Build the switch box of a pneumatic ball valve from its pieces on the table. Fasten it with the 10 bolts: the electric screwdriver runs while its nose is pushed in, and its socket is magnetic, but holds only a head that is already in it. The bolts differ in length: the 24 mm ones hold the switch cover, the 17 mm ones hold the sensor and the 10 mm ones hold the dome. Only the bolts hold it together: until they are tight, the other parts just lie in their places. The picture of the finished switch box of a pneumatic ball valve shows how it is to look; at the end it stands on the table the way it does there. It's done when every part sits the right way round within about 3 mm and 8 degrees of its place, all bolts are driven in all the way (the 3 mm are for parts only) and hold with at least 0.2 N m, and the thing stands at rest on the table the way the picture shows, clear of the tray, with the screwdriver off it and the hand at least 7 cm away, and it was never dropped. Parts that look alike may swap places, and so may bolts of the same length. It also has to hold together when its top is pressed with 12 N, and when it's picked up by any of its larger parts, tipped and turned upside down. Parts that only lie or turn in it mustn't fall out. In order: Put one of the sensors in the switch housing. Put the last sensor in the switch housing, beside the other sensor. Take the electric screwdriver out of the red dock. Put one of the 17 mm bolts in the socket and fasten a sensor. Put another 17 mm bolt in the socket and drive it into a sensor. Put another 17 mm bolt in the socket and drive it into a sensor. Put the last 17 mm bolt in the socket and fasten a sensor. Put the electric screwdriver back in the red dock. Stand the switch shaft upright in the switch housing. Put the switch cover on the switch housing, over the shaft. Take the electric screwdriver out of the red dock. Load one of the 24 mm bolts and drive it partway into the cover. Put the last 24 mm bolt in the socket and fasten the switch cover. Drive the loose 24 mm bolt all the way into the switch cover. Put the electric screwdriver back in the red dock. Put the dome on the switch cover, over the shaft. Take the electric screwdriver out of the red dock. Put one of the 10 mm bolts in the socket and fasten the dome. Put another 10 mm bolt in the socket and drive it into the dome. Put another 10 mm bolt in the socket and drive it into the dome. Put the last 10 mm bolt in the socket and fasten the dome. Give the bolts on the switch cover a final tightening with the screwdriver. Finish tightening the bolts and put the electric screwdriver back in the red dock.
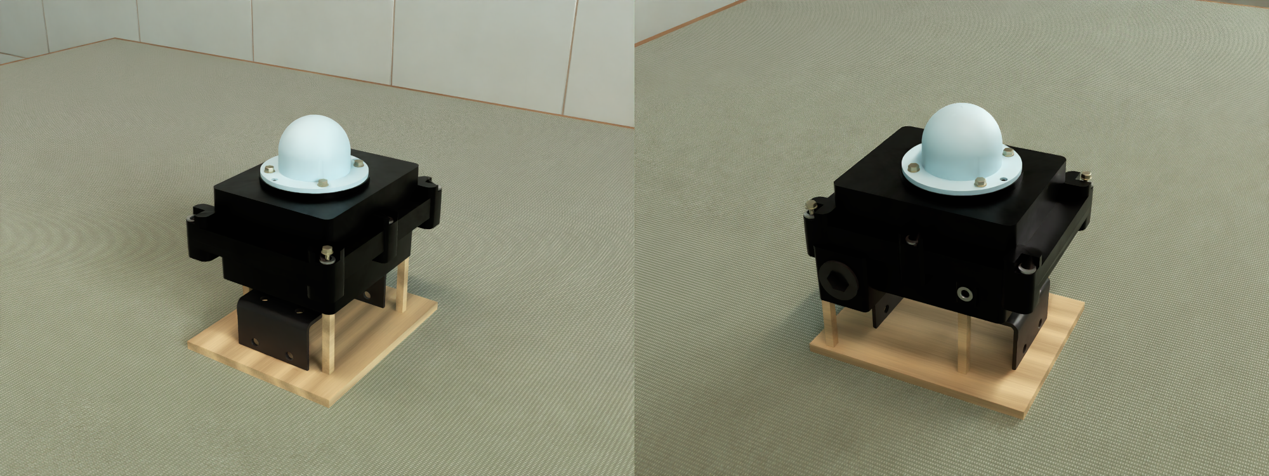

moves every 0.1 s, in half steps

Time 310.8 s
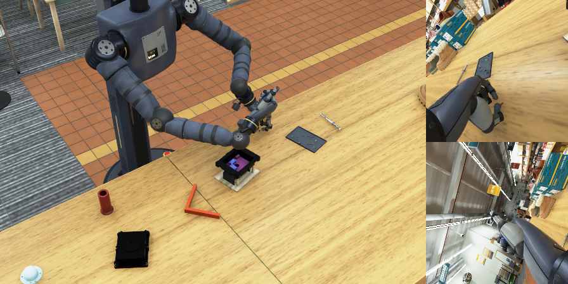C542 R543765625496447585599485496000t570593579i521538576m506531568r489530566l472541575e447796614 L546847657501600499407501536002t517465606i518441608m506457574r490460566l478461560e528798748

L500500500499536503500
L500500500499536503500
L498500501497536504500
L499500503497536504500
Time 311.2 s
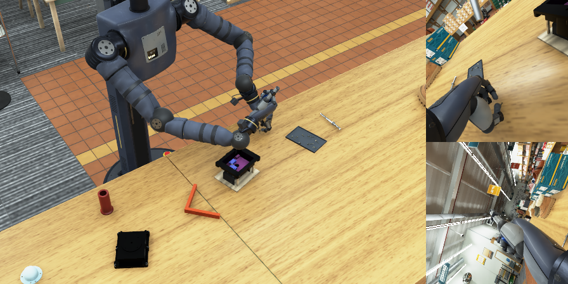C542 R543765625496447585599485496000t570593579i521538576m506531568r489530566l472541575e447796614 L546847657498600499420499560002t517465606i518441608m506457574r490460566l478461560e530794754

L501498502499536503500
L500498500500536504500e516470515
L499500498500536504500
L500498500499536503500
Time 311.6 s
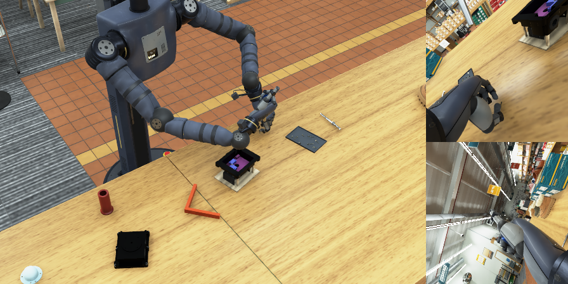C542 R543765625496447585599485496000t570593579i521538576m506531568r489530566l472541575e447796614 L546847657495600500440497580002t517465606i518441608m506457574r490460566l478461560e533788758

L500498500499536503500
L500498500500536504500
L498498501500536504500
L500498500499536503500
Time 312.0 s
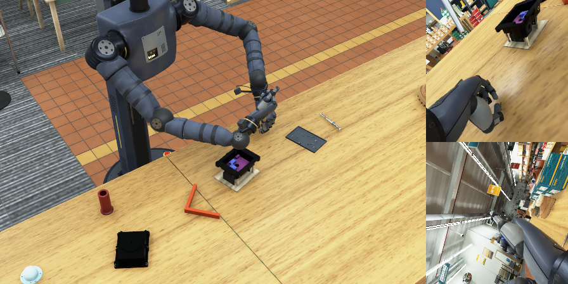C542 R543765625496447585599485496000t570593579i521538576m506531568r489530566l472541575e447796614 L546847657493600501464496593002t517465606i518441608m506457574r490460566l478461560e535784758

L502500499499536503500
L501500497500536504500
L499498498500536504500
L499498498499536503500
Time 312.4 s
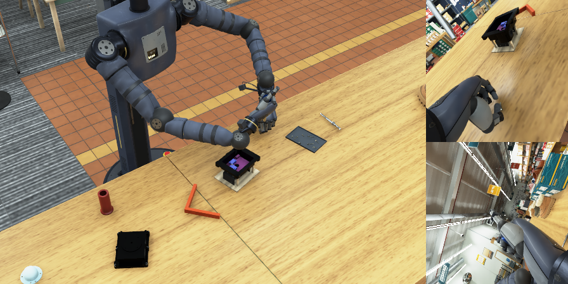C542 R543765625496447585599486496000t570593579i521538576m506531568r489530566l472541575e447796614 L546847657491599503491496599002t517465606i518441608m506457574r490460566l478461560e537781756

L499500498499536503500
L497500499499538503500
L499498498499538503500
L500498500499536503500
